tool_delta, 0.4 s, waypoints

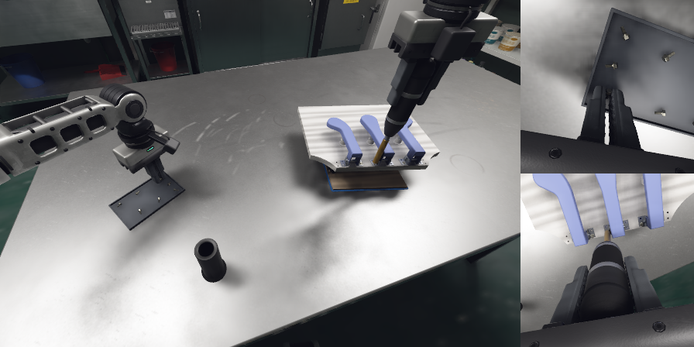R 255 211 369, 1 100 -1, 100 -1 3, 37. L -259 446 391, -1 100 1, -58 0 -81, 6. Base. Head -4 48. Camera 1221, 0 74 67, 100 0 0

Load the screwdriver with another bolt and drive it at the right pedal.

R500499499500501500490 L505501500500500500494 B500500500 E499500
